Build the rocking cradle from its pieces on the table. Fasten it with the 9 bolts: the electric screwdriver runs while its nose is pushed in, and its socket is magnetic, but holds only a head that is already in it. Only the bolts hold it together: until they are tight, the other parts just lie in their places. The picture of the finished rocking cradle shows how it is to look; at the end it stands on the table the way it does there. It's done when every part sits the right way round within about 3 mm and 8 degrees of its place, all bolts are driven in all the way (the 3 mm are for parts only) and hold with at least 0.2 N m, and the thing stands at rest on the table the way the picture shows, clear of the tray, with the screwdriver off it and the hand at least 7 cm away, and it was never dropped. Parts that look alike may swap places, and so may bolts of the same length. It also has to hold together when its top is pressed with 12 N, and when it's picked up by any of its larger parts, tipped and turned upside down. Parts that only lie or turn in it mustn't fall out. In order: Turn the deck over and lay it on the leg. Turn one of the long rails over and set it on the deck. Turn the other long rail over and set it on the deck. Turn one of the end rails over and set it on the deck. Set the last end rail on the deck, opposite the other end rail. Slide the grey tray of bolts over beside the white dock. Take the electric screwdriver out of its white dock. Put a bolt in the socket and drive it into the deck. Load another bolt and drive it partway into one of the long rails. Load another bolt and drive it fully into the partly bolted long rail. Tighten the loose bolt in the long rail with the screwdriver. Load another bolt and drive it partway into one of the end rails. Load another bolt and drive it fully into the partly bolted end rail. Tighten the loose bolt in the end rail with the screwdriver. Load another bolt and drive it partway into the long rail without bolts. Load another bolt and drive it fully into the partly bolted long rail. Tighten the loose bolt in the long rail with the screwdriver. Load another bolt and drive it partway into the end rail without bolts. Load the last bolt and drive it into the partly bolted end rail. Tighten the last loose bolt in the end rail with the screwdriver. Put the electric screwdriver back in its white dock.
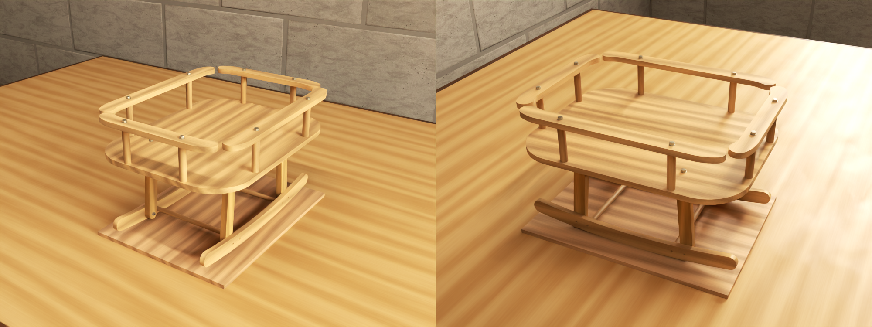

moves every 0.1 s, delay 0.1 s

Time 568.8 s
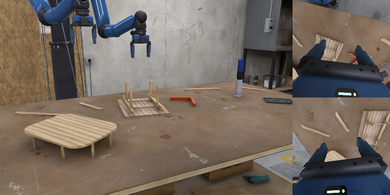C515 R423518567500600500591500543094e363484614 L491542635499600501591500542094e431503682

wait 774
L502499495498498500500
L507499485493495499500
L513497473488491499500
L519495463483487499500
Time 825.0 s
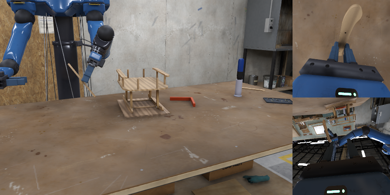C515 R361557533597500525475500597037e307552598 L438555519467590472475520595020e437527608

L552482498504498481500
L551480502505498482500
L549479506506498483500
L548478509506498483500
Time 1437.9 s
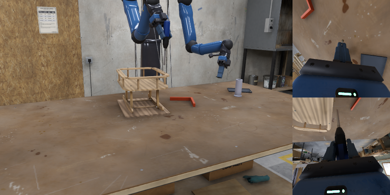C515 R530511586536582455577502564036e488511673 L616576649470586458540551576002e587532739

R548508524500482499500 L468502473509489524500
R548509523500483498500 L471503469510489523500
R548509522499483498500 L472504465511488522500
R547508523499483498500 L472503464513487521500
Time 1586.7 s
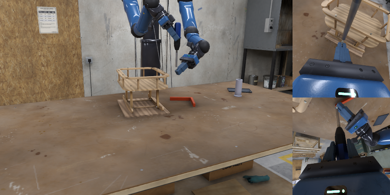C515 R542513584560578484526500596036e488502663 L542557585433556452441500581002e577507693

L501496501
L500497501
hold
L499498501
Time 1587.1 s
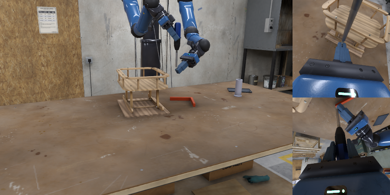C515 R542513584560578484526500596036e488502663 L542555585433556452442500581002e577507693

L500497501
L500497501
hold
L499498501
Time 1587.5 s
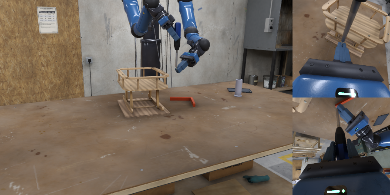C515 R542513584560578484526500596036e488502663 L542554585433556452442500581002e577508693

hold
L499497501
hold
L500498501
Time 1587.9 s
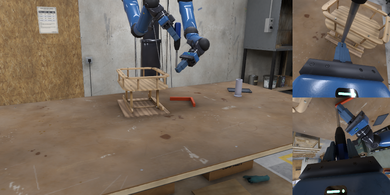C515 R542513584560578484526500596036e488501663 L541554585433557452441500581002e576508693

R500498501499500499500
hold
hold
hold
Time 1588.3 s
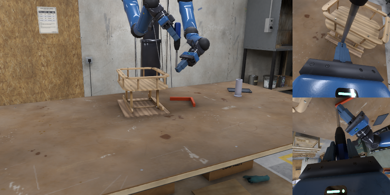C515 R542513584560578484526500596036e487502664 L542554586433556452441500581002e577508693

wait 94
L499500501500500501514
L499500501500500501508
hold
hold
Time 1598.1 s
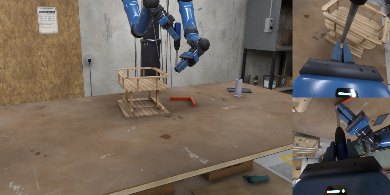C515 R542513584561578483526500596036e487502664 L541554586432556452441499581016e577508693

hold
hold
R500497501 L502500501
R499491500 L506503504
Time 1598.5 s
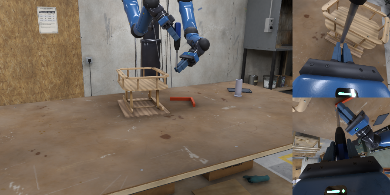C515 R542513584561578483526500596036e487502664 L541554586432556452441499581009e577508693

R498485497500501500500 L511506507499500499491
R495483487501506500500 L519508508497502496500
R490485475501513501500 L528510508494504493500
R484488464501519501500 L537511508490506489500
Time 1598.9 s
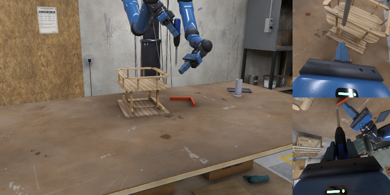C515 R540507578558579478536499593036e488497660 L550558589434557451444507583000e580511697

R479490456501523500500 L543511508488508484500
R473491452501525500500 L547508507487510482500
R468493452500525500500 L549506507487511481500
R465495454498525500500 L550506510488512480500
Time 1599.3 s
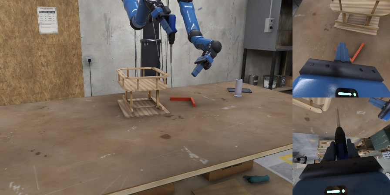C515 R531504559548579463563498577036e487489655 L568562592442563449459532586000e585513700

R464499458498524500500 L551506513488512479500
R468506467498520500500 L552506515489512479500
R474513476498515500500 L553505516490513479500
R485516487498509500500 L552503517491513479500
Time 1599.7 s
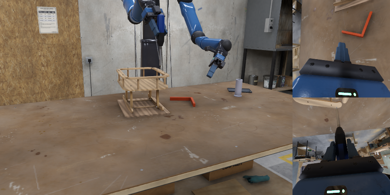C515 R515507541532578447586499551036e483480649 L594565599454572447495557582000e593515705

R494515496 L551501517492513479500
R499509500 L550500518494514479500
L549500520495514479500
R501498501 L547500523496514480500
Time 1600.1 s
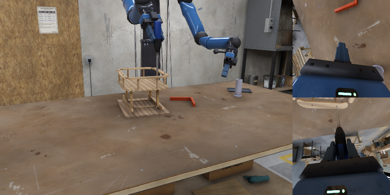C515 R514512539531578445587500548036e483481650 L614566606466578448526561574000e598516708

R500499501 L545501526497514480500
R500499501 L544501526498514480500
L544502526499514480500
L544505528500514481500
